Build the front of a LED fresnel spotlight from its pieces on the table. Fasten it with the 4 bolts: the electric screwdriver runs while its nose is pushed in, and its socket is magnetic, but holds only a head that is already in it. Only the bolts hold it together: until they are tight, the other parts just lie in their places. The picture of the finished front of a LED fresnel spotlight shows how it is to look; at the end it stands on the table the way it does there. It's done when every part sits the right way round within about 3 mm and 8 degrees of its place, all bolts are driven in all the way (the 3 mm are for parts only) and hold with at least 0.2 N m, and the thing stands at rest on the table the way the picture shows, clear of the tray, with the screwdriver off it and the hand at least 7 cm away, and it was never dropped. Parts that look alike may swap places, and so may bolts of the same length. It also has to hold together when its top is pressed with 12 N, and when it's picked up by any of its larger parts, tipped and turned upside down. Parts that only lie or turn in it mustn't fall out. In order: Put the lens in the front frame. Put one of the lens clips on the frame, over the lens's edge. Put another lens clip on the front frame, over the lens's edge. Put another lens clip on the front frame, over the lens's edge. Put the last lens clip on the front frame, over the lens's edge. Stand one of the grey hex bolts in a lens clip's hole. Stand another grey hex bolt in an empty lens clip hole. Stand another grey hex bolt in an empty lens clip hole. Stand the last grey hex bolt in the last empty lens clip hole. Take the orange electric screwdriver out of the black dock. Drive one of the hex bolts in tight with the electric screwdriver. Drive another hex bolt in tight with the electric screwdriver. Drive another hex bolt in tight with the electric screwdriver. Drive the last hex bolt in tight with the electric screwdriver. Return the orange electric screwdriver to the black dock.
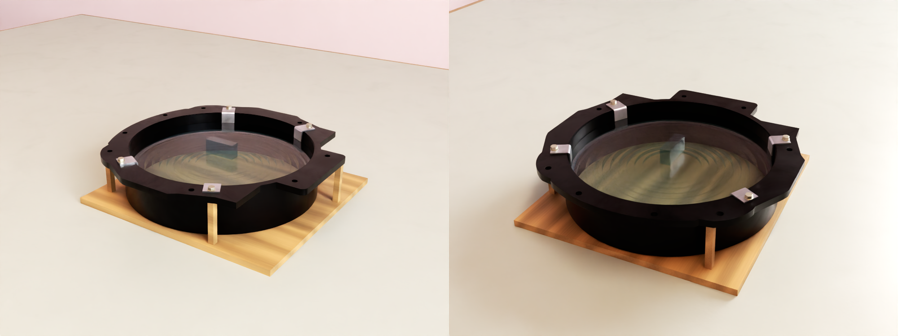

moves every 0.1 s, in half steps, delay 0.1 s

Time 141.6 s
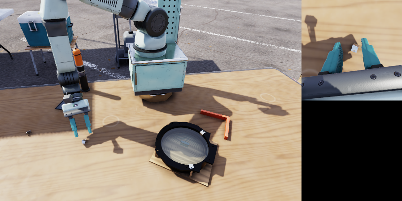C538 R440637371523576440406500465039e435512413

R496504502511566502500
R495506501508554502500
R496506500506536501500
R496508500504520500500
R497504498502510501500
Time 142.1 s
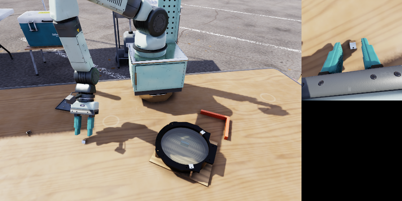C538 R439638372494581442401501511039e442509405

hold
R500500500
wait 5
R500500500500500500484
R499502497
R499506497
R500508496500498500500
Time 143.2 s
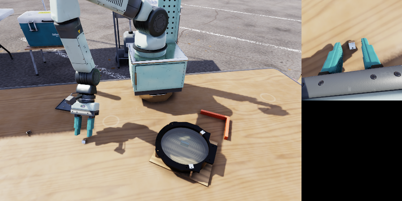C538 R439639372492581442401500514039e443509404

R500508496
R501508494
R501510494
R500510496
R500508496
